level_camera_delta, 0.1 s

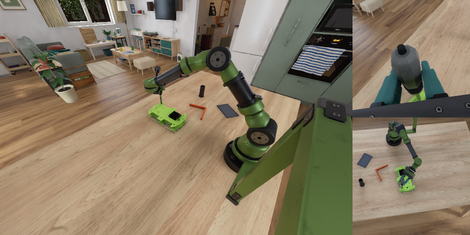R -107 365 702, 6 48 88, 100 -1 -6, 36. Camera 553, 0 67 74, 100 0 0

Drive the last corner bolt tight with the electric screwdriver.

R500501501499500500464
